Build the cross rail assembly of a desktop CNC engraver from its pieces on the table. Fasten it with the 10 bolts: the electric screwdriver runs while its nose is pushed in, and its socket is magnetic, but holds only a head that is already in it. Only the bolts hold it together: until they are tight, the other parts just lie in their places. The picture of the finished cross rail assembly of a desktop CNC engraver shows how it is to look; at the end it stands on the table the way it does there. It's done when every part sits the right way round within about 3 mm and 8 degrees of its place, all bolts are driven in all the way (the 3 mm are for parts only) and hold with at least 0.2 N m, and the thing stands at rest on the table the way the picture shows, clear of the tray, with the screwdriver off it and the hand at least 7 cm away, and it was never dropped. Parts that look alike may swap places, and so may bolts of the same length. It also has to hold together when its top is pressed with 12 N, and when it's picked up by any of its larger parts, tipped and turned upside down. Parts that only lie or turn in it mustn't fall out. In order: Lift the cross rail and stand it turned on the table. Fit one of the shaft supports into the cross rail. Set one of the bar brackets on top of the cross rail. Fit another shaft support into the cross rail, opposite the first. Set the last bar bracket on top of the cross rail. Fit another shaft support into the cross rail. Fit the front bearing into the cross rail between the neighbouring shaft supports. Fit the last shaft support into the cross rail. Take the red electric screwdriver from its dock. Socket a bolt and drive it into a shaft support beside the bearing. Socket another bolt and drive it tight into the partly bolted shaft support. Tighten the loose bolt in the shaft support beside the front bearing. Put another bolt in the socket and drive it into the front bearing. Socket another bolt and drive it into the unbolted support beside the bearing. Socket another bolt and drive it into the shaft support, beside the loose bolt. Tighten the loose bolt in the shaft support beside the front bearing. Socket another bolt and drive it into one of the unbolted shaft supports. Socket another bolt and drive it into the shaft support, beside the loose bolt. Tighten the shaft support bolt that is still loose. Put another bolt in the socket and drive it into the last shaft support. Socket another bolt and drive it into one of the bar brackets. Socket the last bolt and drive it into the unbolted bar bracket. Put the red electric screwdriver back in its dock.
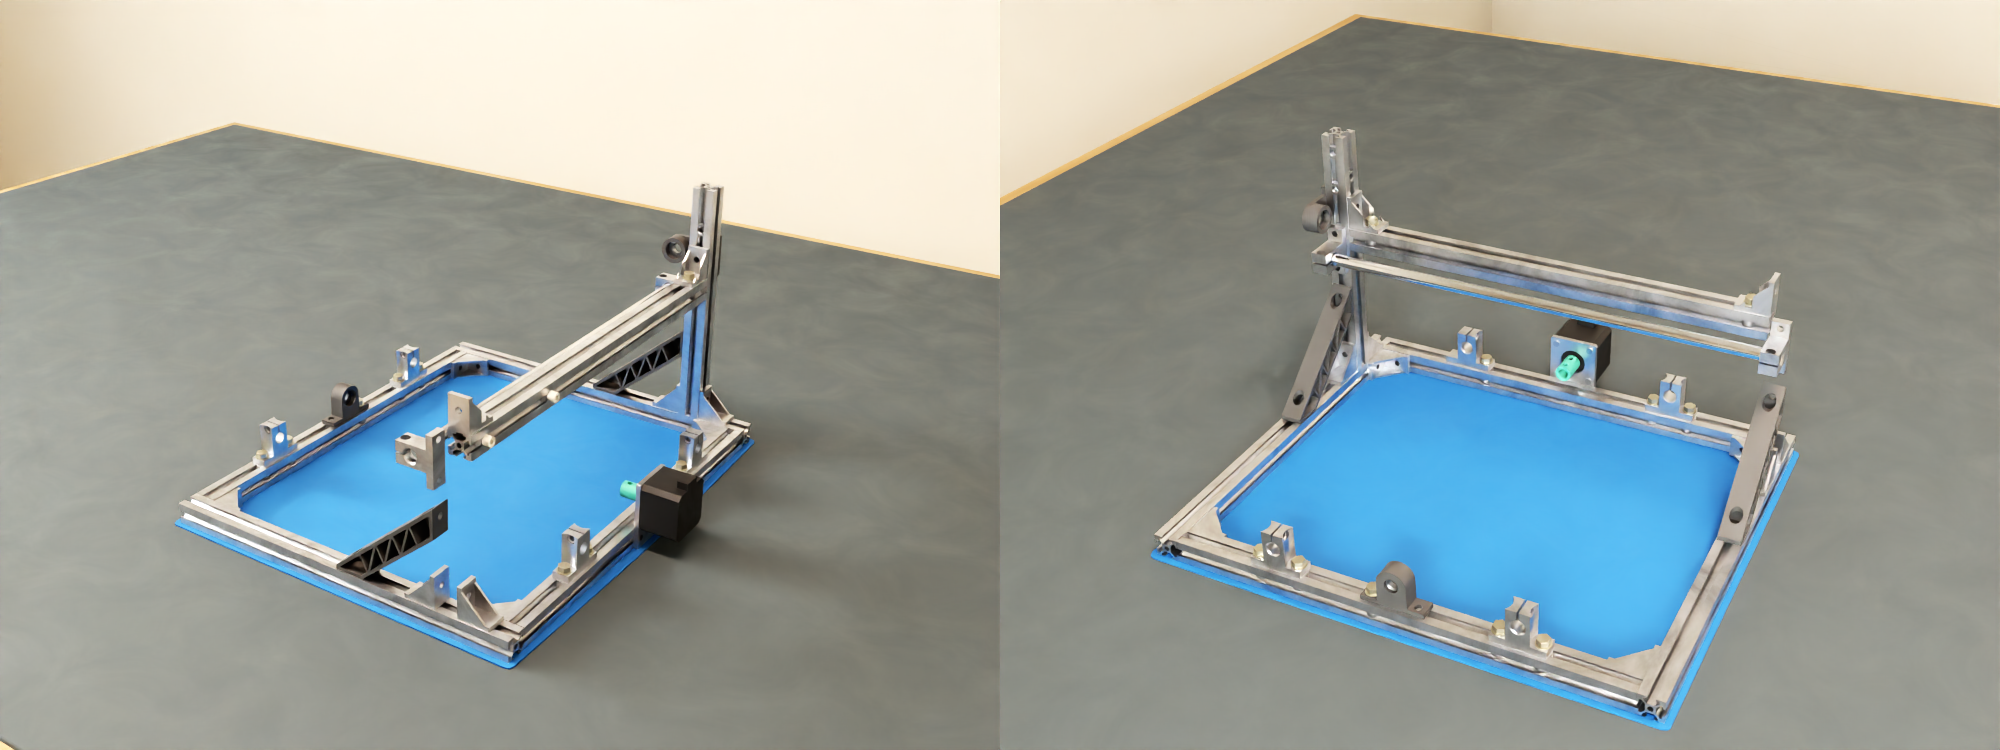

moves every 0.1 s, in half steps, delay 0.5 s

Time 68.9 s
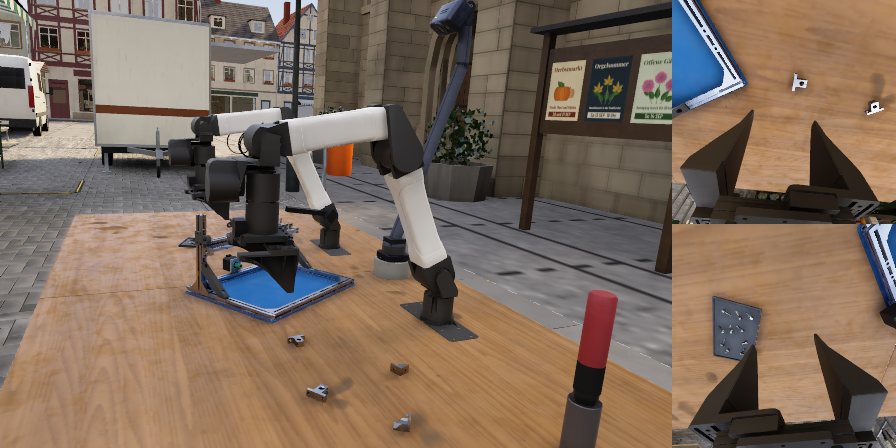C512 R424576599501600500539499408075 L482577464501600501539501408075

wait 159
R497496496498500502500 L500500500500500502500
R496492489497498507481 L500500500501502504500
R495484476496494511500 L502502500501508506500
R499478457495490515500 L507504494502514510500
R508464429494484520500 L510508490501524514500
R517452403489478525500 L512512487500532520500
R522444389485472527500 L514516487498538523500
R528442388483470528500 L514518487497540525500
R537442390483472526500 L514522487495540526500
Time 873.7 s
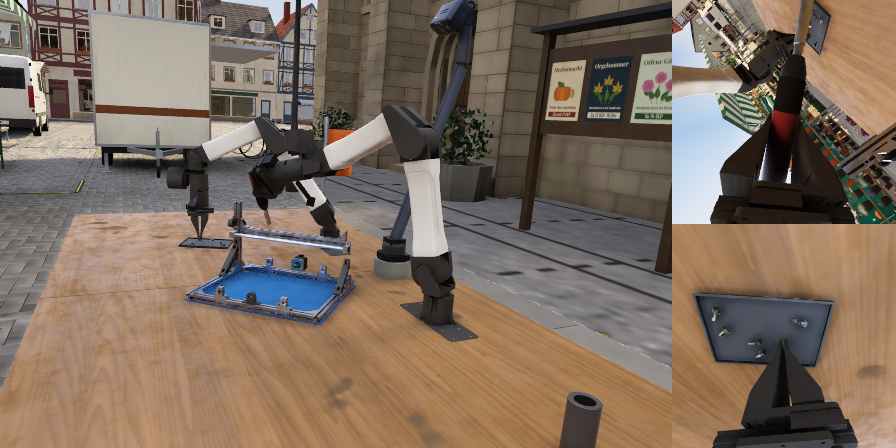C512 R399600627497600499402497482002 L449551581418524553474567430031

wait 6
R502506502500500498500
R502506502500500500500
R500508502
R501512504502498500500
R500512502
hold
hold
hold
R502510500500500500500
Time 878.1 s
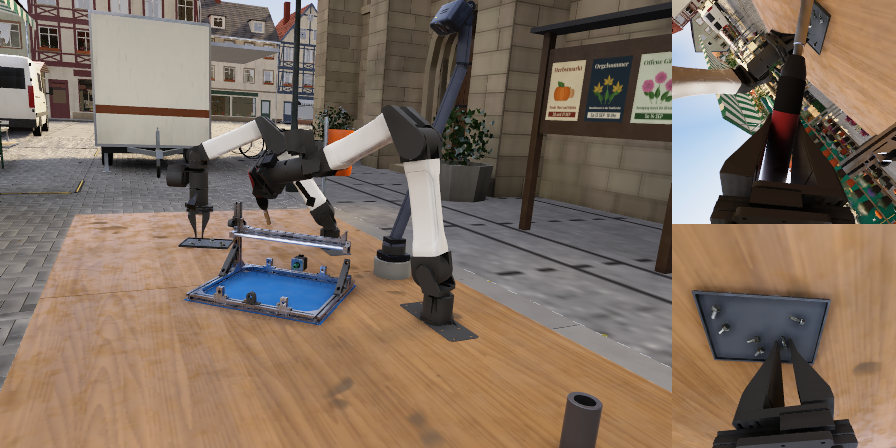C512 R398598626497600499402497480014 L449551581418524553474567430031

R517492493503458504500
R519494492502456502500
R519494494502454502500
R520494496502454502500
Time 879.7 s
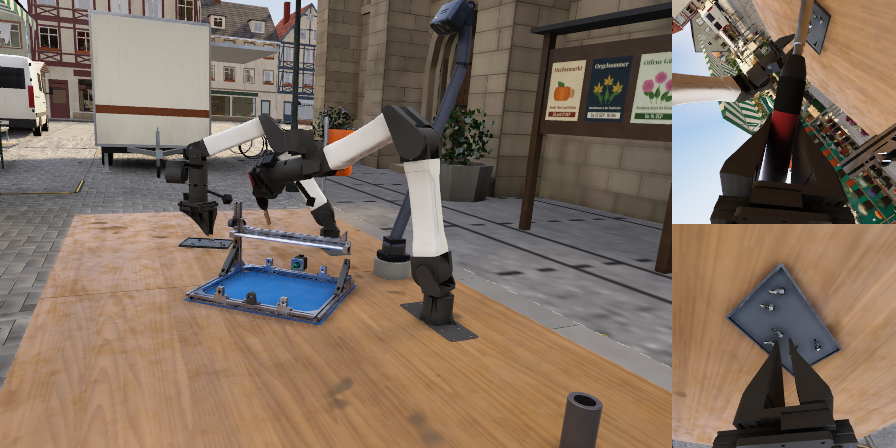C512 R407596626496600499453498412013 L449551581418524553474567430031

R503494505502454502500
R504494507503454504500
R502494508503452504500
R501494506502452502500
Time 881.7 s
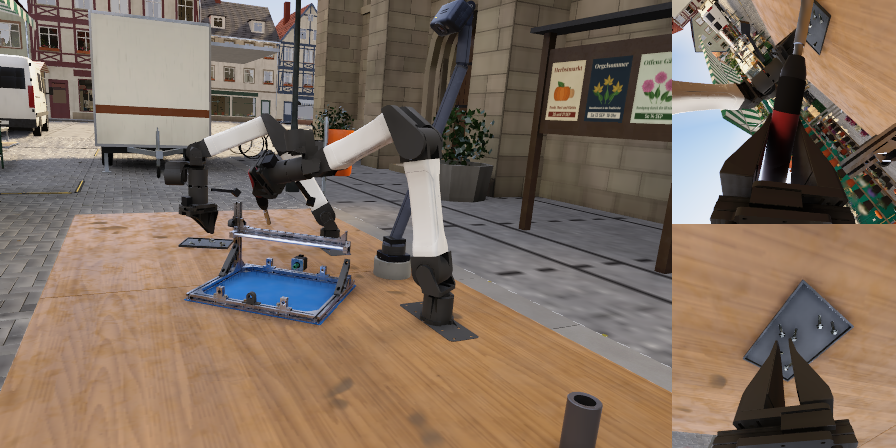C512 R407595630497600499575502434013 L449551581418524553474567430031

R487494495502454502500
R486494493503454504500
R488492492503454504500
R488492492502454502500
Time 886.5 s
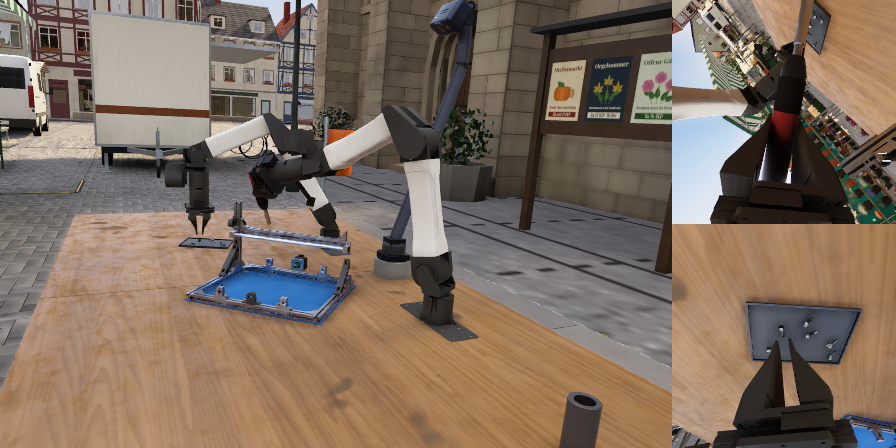C512 R400596626497600499598503519013 L449551581418524553474567430031

hold
R502514498
hold
R502514500502498498487
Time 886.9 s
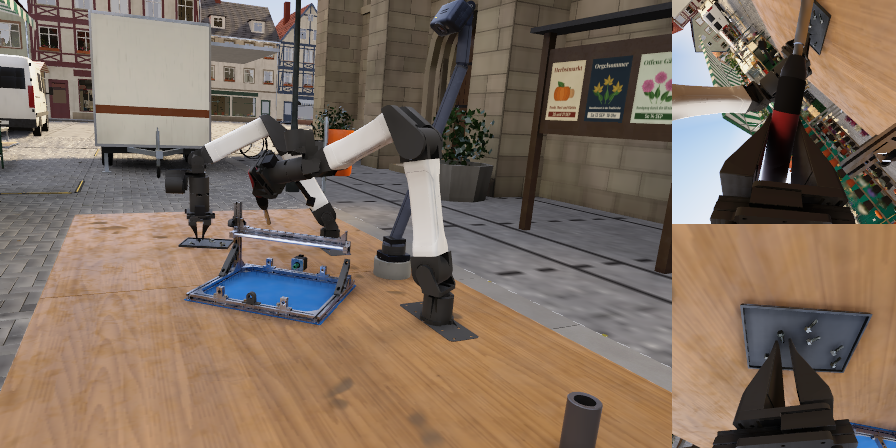C512 R400601626498600499598502520013 L449551581419524553474567430031

hold
hold
hold
hold
hold
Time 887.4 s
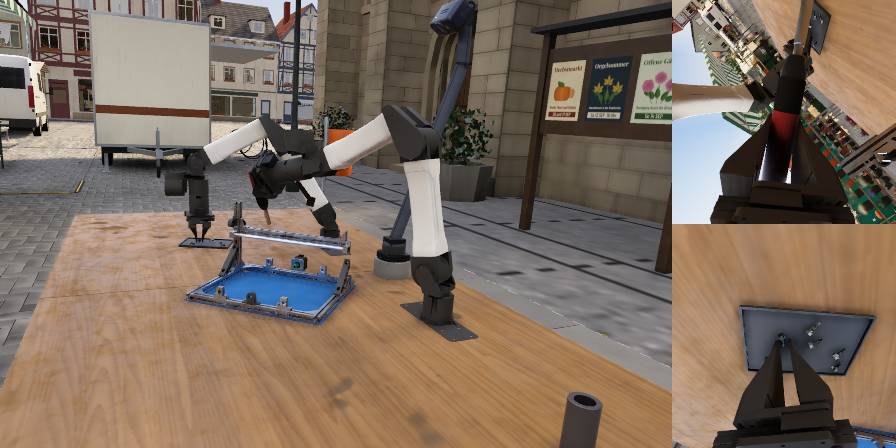C512 R400602626497600499598503521003 L449551581418524553474567430031

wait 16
R504508499502498498500
R500498498500500500500
R498486498
R496476499498500502500
R493466497
R493460495497500505500
R496456499497504505500
R498460502497508505500
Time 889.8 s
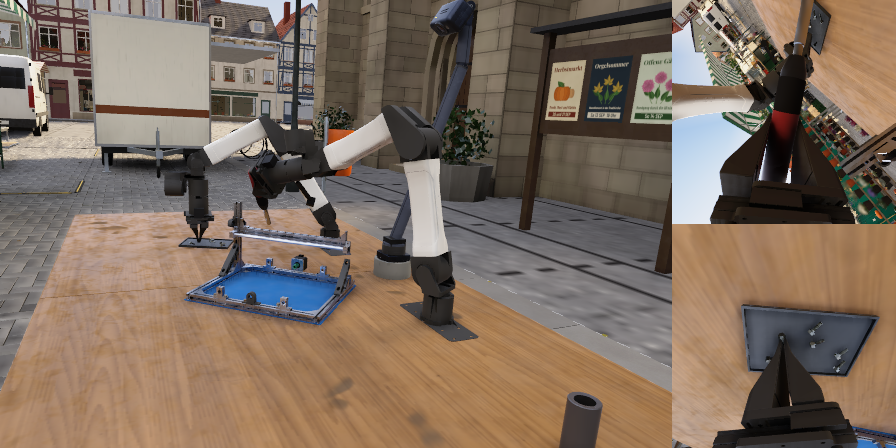C512 R400602626497600499598503521002 L449551581418524553474567430031

R507470507496514501500
R518486511493520497500
R527494513493528495500
R533494514491534496500
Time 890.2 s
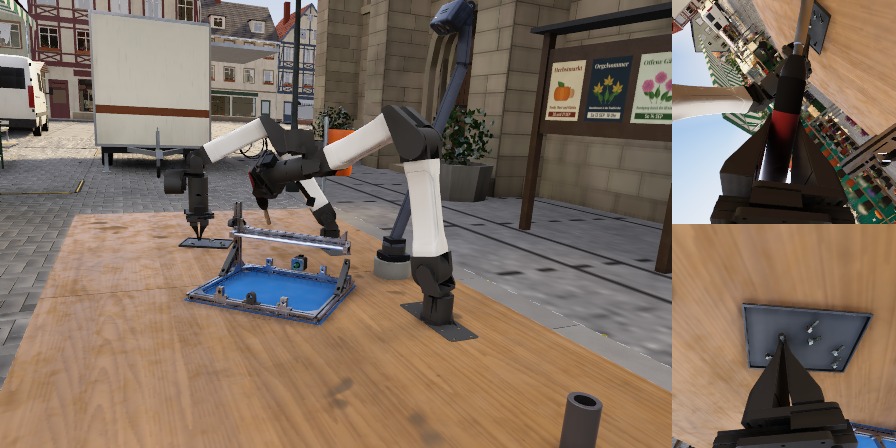C512 R400599626498600499598502521002 L449551581418524553474567430031

R541496512491538494500
R543498512491542494500
R543498512490544492500
R541496510490544492500
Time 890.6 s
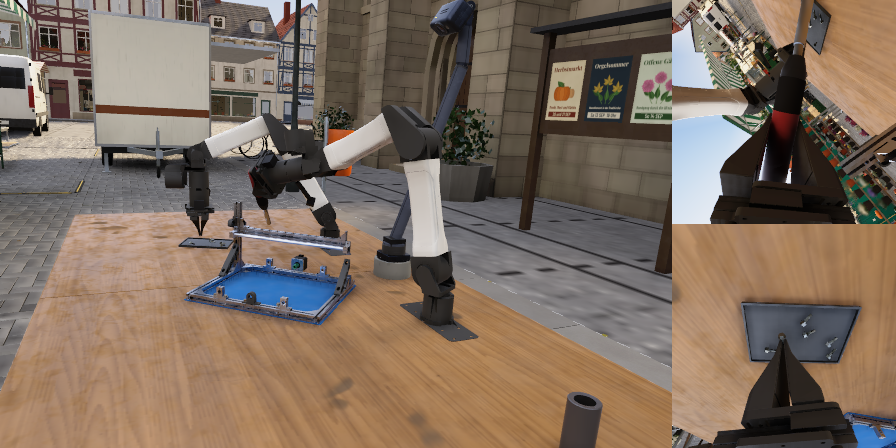C512 R402596627499600497599501513002 L449551581418524553474567430031

R538496509490544492500
R540496508490544492500
R540496506490544492500
R542494504490544492500
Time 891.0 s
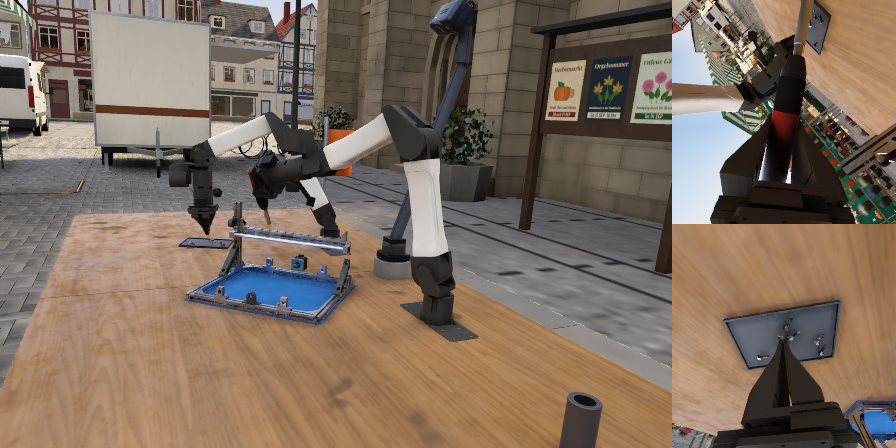C512 R408596629502600492600498491002 L449551581418524553474567430031

R541494500490542492500
R538494498490542490500
R536494499490542490500
R535494499492544489500
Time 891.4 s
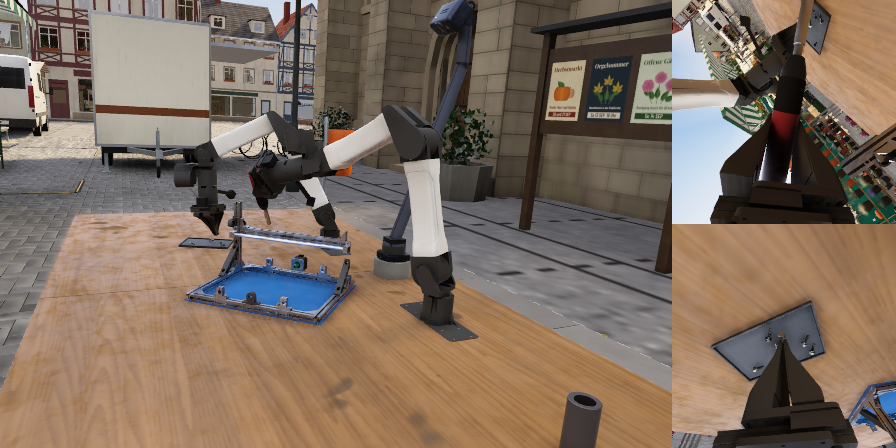C512 R414597630504599486594491466002 L449551581418524553474567430031

R536494499492544489500
R536492497492544489500
R536492495492542489500
R533492493492542489500
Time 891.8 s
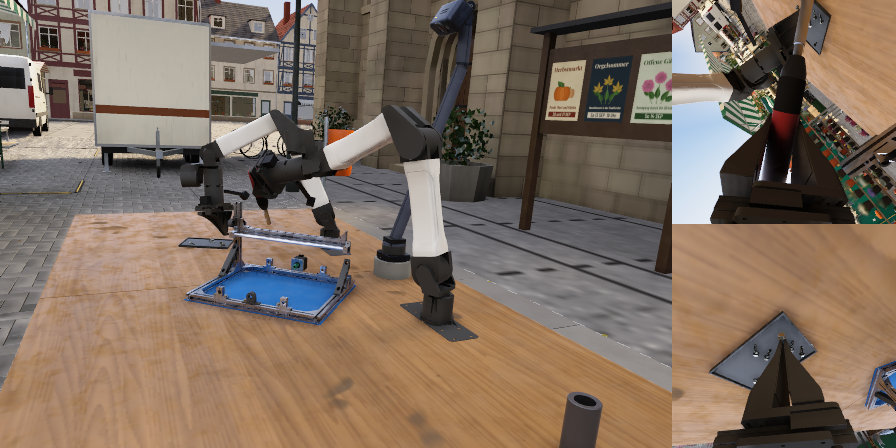C512 R421596630506598480582483445002 L449551581418524553474567430031

R533492491491542487500
R533492489491542486500
R533494489491542486500
R534496489491540484500
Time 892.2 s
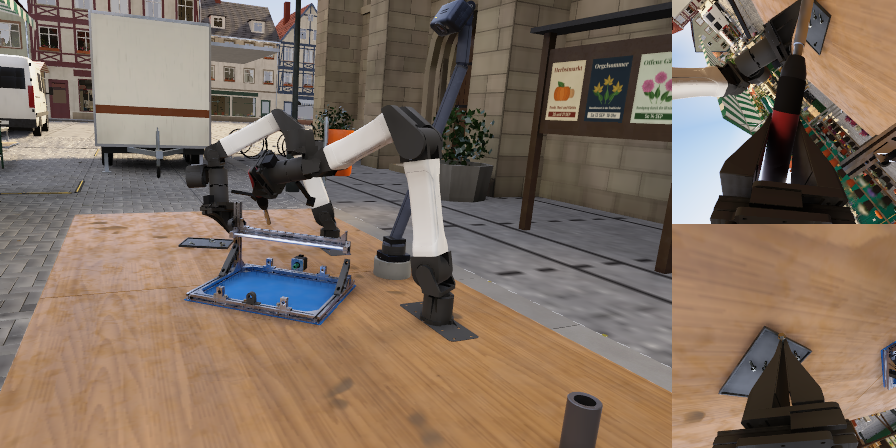C512 R427596630507596474564475427002 L449551581418524553474567430031

R536496489490540482500
R534496487492540481500
R534496485492540481500
R534496485492540479500
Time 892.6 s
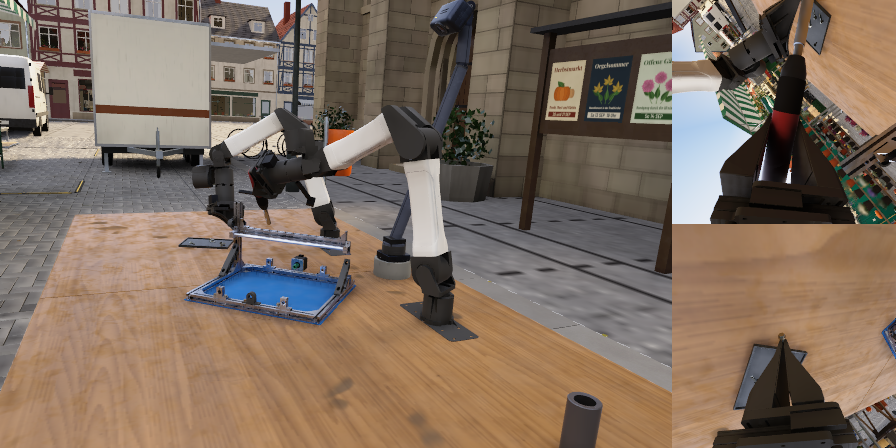C512 R432595629508594468543467416002 L449551581418524553474567430031

R531496483492540479500
R527494484492540479500
R527494484492540479500
R525494485492538479500
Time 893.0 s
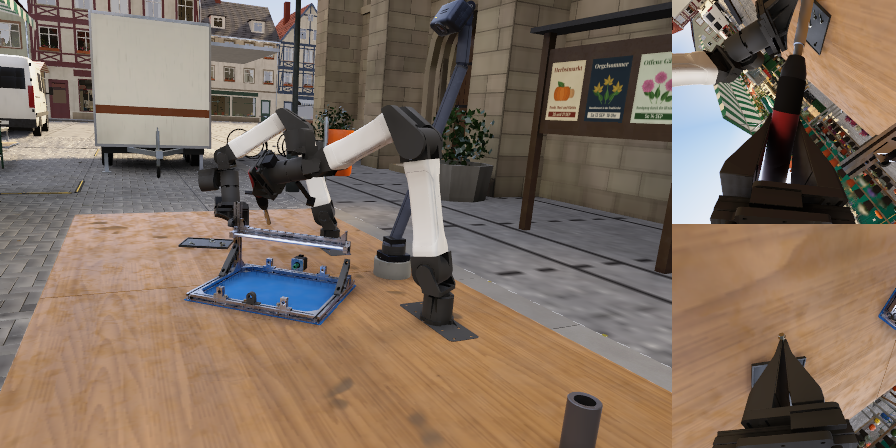C512 R438595627510592461519460410002 L449551581418524553474567430031

R525494483492538479500
R525492483491538477500
R523492483491538477500
R521492483493538477500
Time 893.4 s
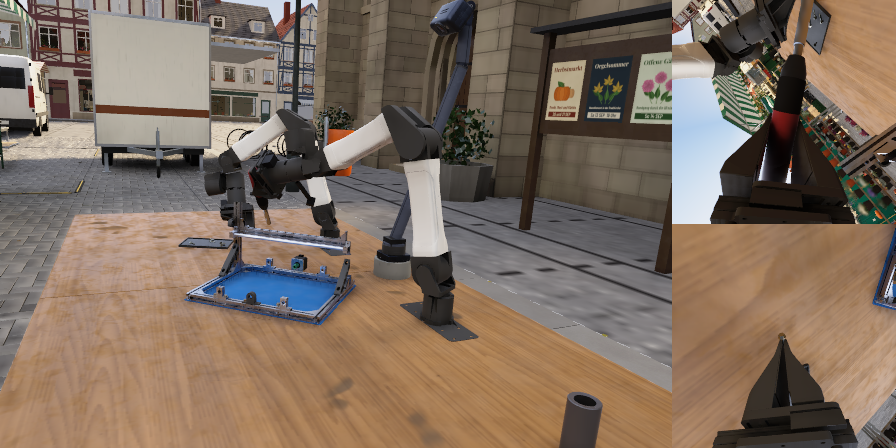C512 R443595625513588455493456411002 L449551581418524553474567430031

R521490483493538477500
R521490483493538477500
R519490484491538477500
R517490484491538475500
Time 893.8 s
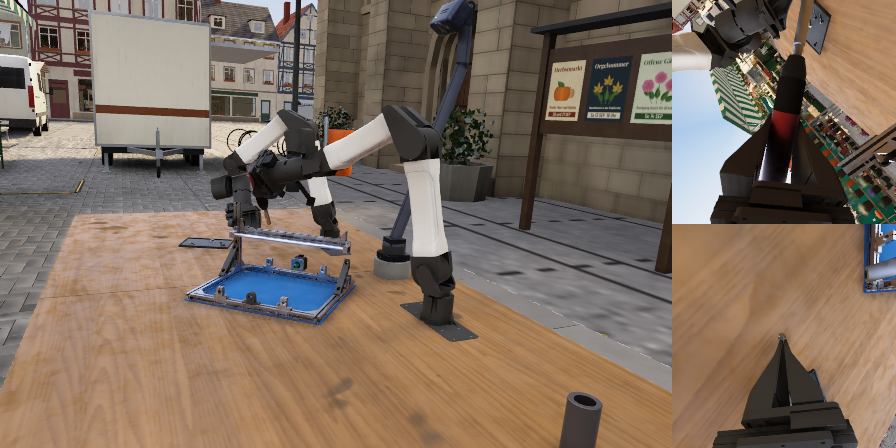C512 R447594622514584448468455417002 L449551581418524553474567430031

R515490483491538475500
R513490485493536475500
R513490485493536475500
R511490485493536475500
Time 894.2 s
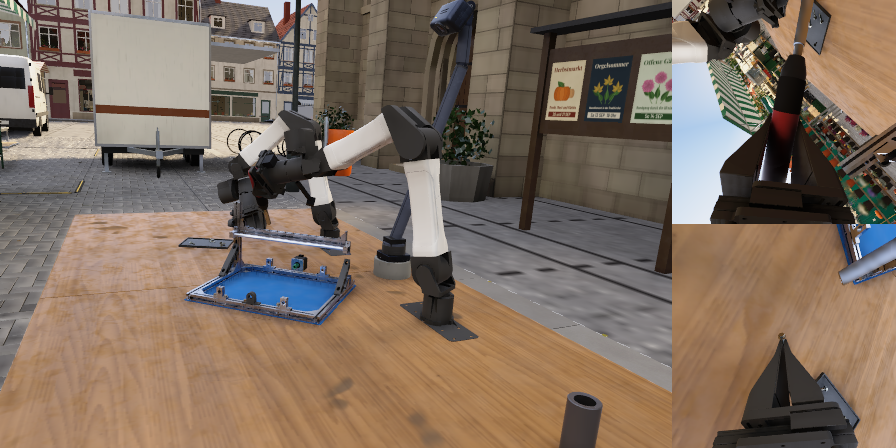C512 R451593620514581442444458428002 L449551581418524553474567430031

R511490485491536475500
R509490486491536475500
R505490487491536473500
R505490487491536473500
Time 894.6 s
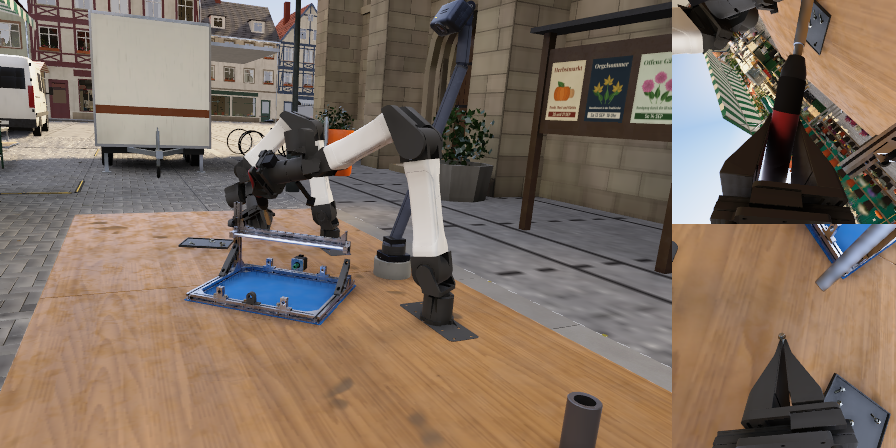C512 R454592617513576436425466444002 L449551581418524553474567430031

R503490487491534473500
R504490489491534473500
R504490491492534473500
R504490491492534473500
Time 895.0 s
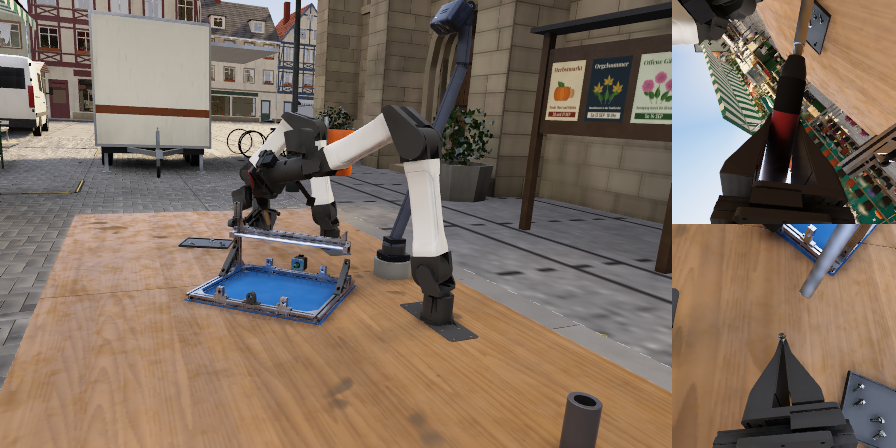C512 R456591615512571430411477462002 L449551581418524553474567430031

R504490491491534473500
R502490489491534473500
R500488488491528475500
R498484482492522481500
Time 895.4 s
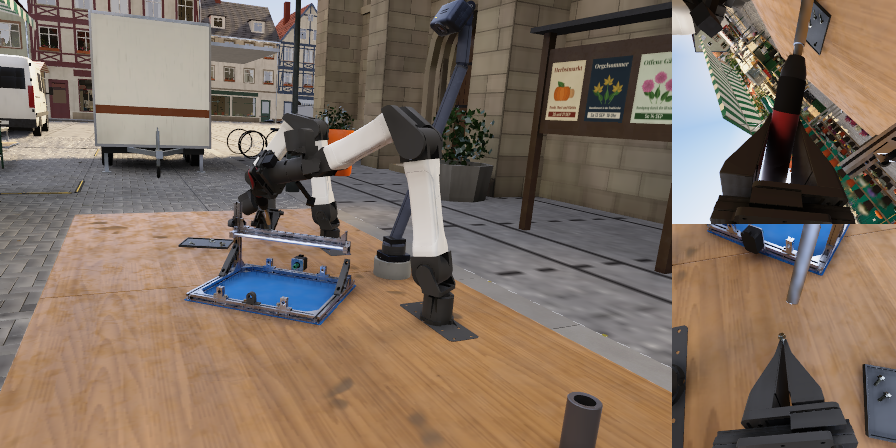C512 R457589613509565425402491481002 L449551581418524553474567430031

R498482480493514487500
R500482480
R499486484497504496500
R500488490
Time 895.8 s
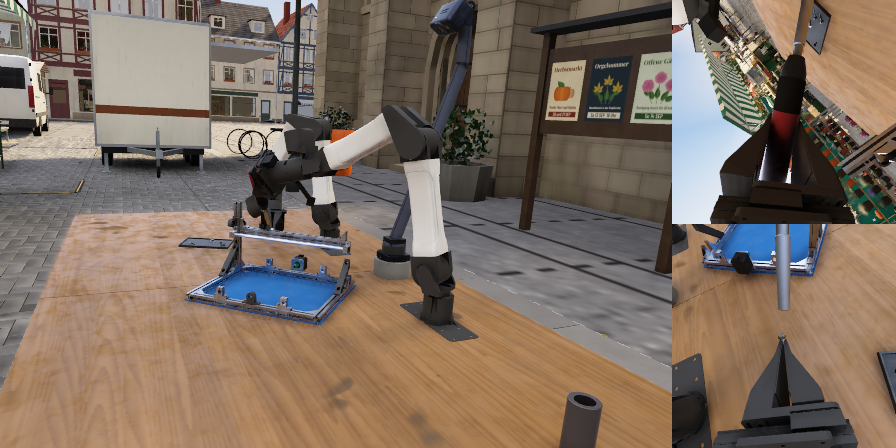C512 R458588611505561421400508499002 L449551581418524553474567430031

hold
R503494495
hold
hold
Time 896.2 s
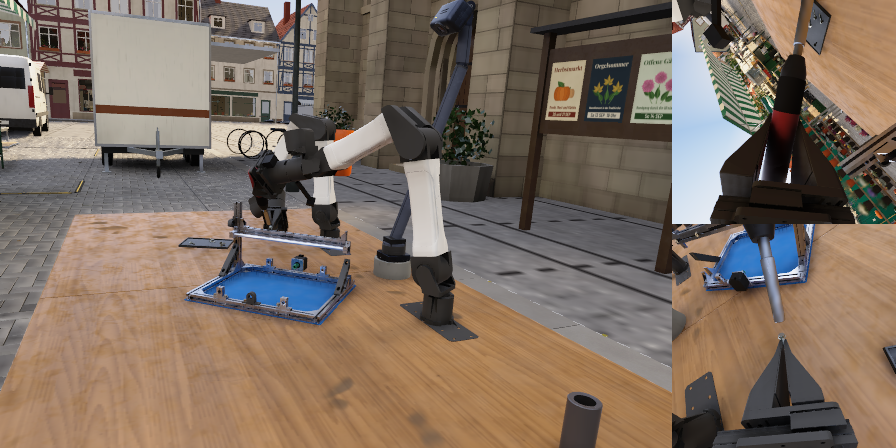C512 R457586609504558419401515506002 L449551581418524553474567430031

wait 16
R501494496
R497490495496502499500
R493486493 L490418510
R494484493496502501500
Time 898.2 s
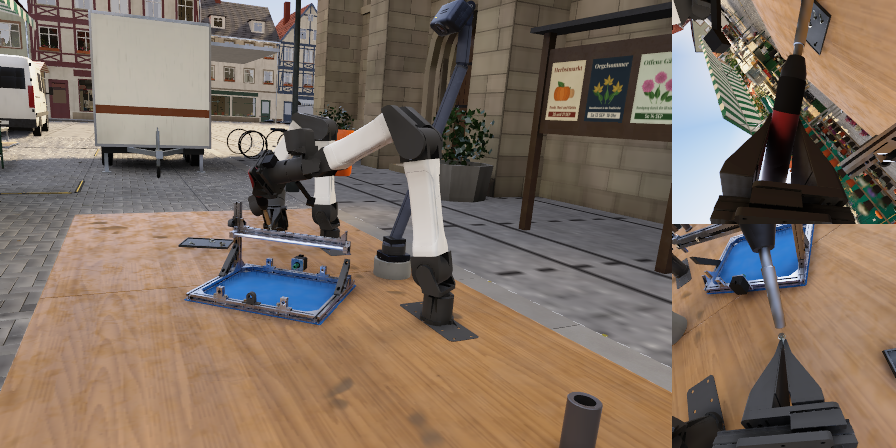C512 R457585608503558419401515507002 L449551581418524553474567430031

R494484493 L489420508
R494482493 L492424510516502519500
R494482493 L497428515
R498488492496502501500 L499428516518504517500
R500492490 L499428516518504517500
L500426520520506516500
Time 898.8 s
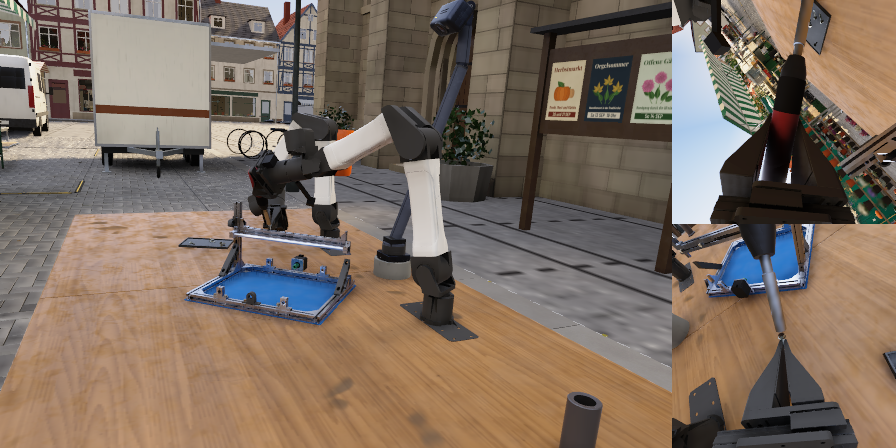C512 R457584607503557418401515507002 L449551581418524553474567430031

R500492488 L502424522
R502488489494502499500 L503428524
R500486490 L505432525519508514500
R500482492500500498500 L506438527519508513500
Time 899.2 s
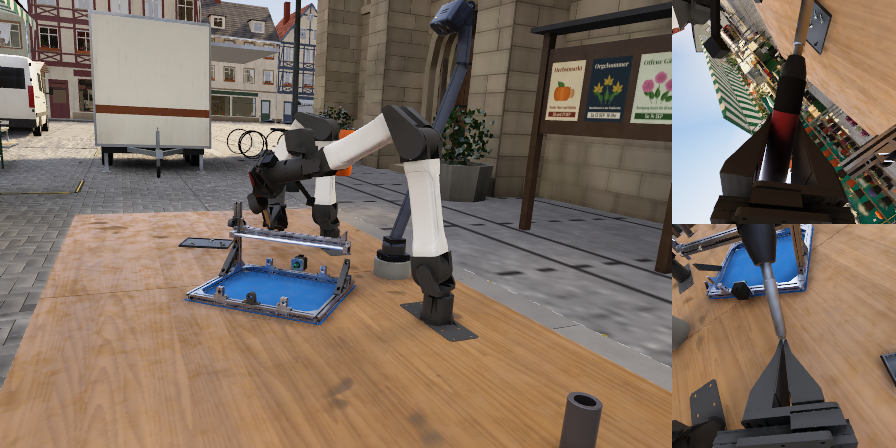C512 R457583607503557418401515507002 L450551582419523553474567431031

R498478492506500499500 L506440527517508513500
R499476494510498500500 L506442527
R499478494510498500500
R498478492508500498500
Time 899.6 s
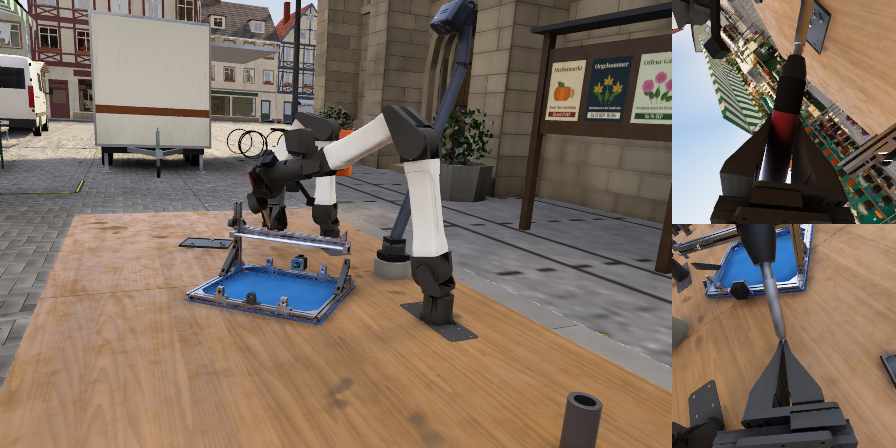C512 R456583606503558418401515507002 L449551582419524553474567430031

R500480492508500498500 L508442527517508511500
R500480490508500498500
R502480489508500498500
hold
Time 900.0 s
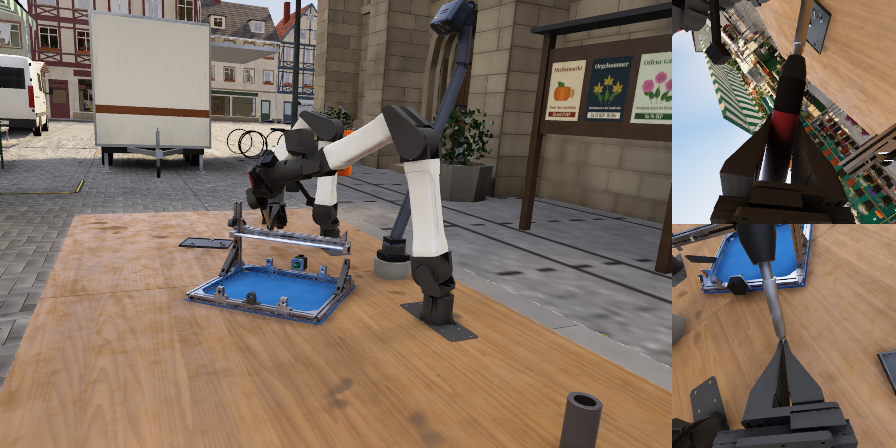C512 R456583607503564424401514507002 L449551582419523553473567430031

hold
hold
hold
hold
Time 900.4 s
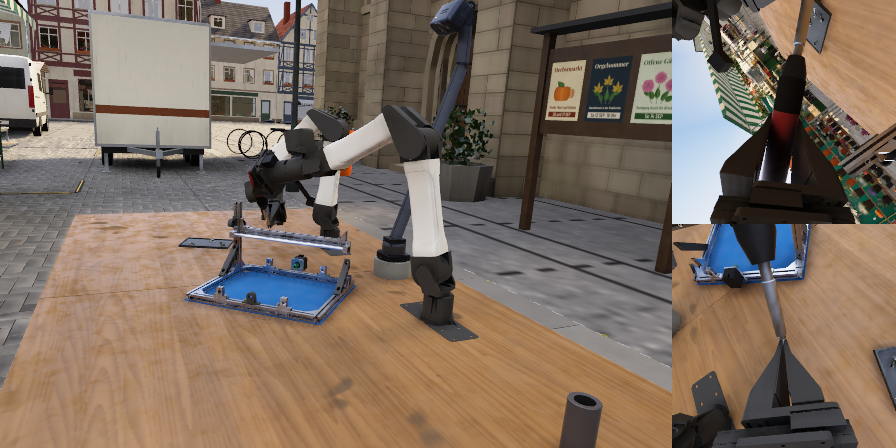C512 R456583607504571430401513508002 L449551582419523553474567430031

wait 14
R500478488 L509450527
R497474486488502500500 L515470525511510506500
R494468483482504502500 L524496528504512499500
R493454475476506503500 L537528531498518490500
R490442469468508502500 L550558537494522481500
R487432464464510503500 L561584541489526474500
R485430464462510504500 L566596542488528470500
R486440470466508505500 L557578539491524475500
R489452478473506506500 L546556536494520481500
R491462484478506504500 L533532532498516488500
R493472487484504503500 L522508528503512495500
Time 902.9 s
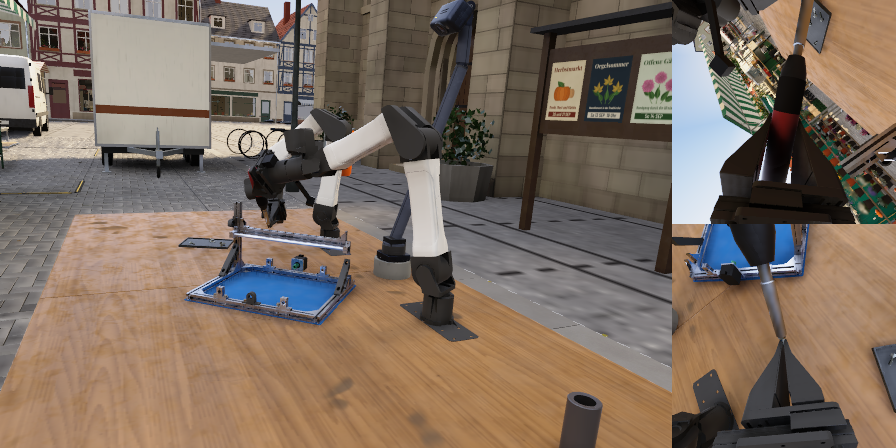C512 R456582607504572431401513508002 L450551582419524554473566430031

R494482491490502502500 L513478524507508505500
R497490495494502501500 L504458520512506510500
L504454520513506512500
R497490495494500501500
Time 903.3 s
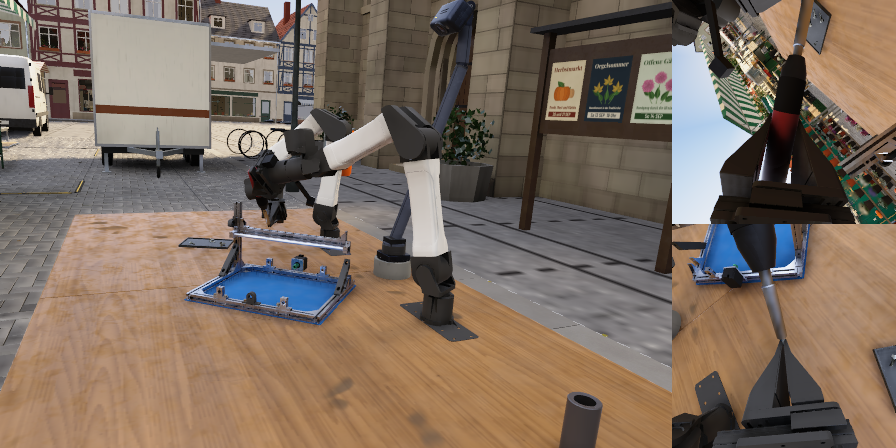C512 R456582606504571430401513508001 L450551582419524554473566430031

hold
hold
hold
hold
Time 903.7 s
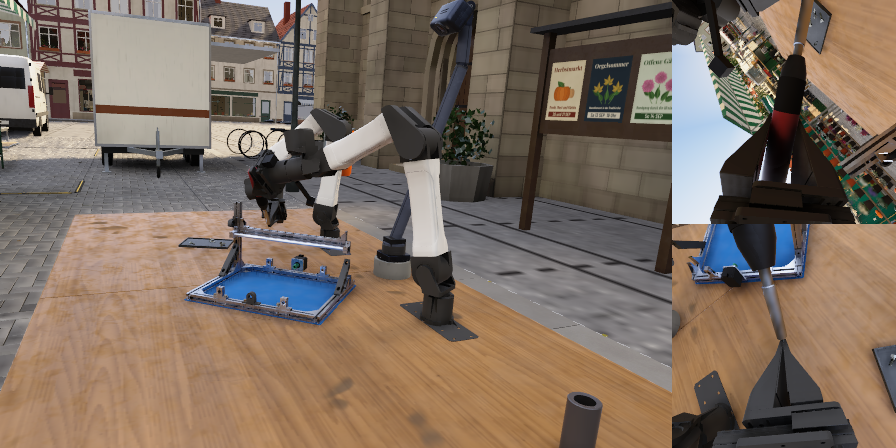C512 R456582607503572430401513509001 L449551582419523553474567430031

hold
hold
hold
hold
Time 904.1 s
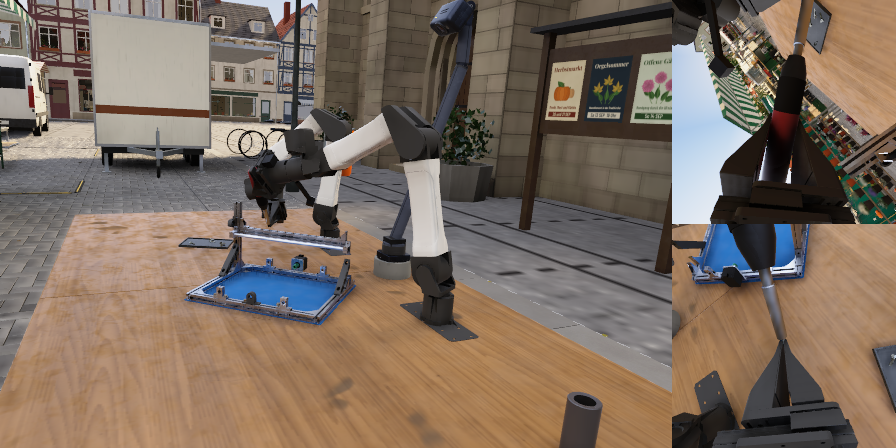C512 R456582607504572430401513508002 L449551582419523553474567430031

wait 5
R497490495494500501515 L504452520
R497494496498500500511 L499440516515504515500
R500498500500500500500 L494424509517500521500
R500500502 L492420510518500521500
L494420509
L494420511
hold
L494420509518500521500
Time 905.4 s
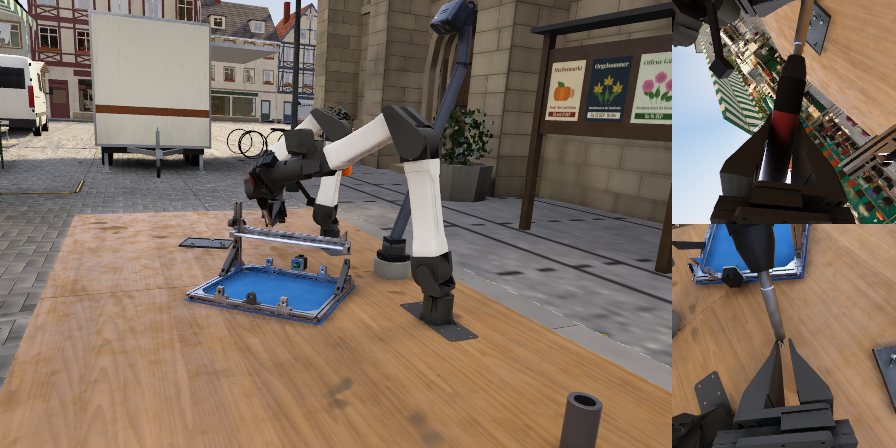C512 R456582607503572430401513509013 L449551582419523553474567430031

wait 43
R500498500 L494418509
R500498500500500500500 L493414504
R498498502 L494408499
L493396497519500523500
L492386489517500525500
L489374478
R498498500 L489368466518498527500
R496498499500498502500 L491368455516498527500
R491496496501496506500 L495366446514498530500
R482496493504492509500 L500362431511498533500
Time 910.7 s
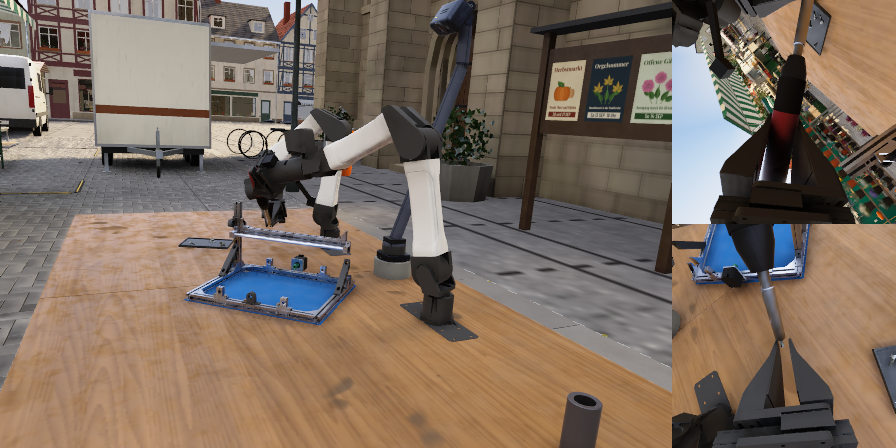C512 R456582607503572430401513509013 L449551581419524553474567430031

R473496489507488515500 L505362415509496533500
R463492481509482523500 L513370403504494532500
R456488474510478529500 L519384394500492531500
R450482465509474533500 L526402387496492529500
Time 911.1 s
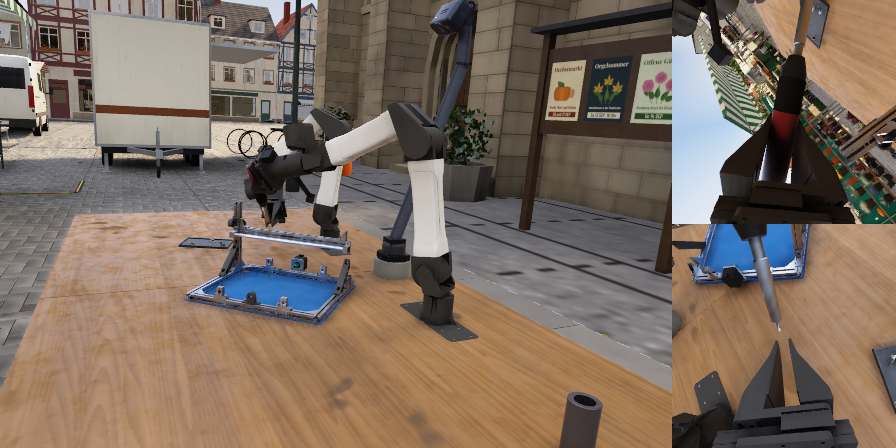C512 R456582607503572430401513508013 L449546575418523552473565429031

R449478459507474535500 L531420381491490528500
R448472453506474538500 L530432378487484525500
R449468451504474538500 L532442375482480524500
R448462445504474538500 L532450377478476525500
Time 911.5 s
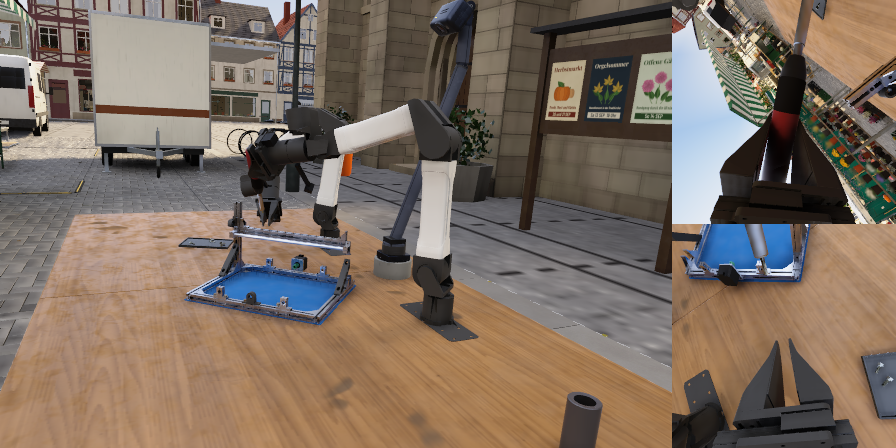C512 R452581604502574433400503501013 L449534560415518550470561427031

R449458441502474538500 L536458376476476523500
R452456436500476539500 L539464378474476522500
R457454431498476539500 L543472379473474518500
R464450424496476540500 L548484386473474516500
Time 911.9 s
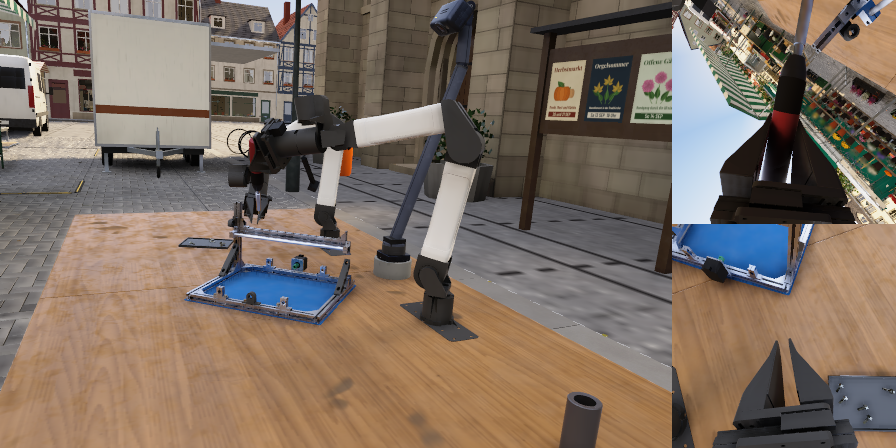C512 R444577597496576435403483486013 L454532540411519541474551418031

R469446418494476540500 L552494394472476512500
R475438417494476540500 L553506401471478510500
R481432414491476538500 L553512408471478508500
R488430411489476537500 L548516415471480506500
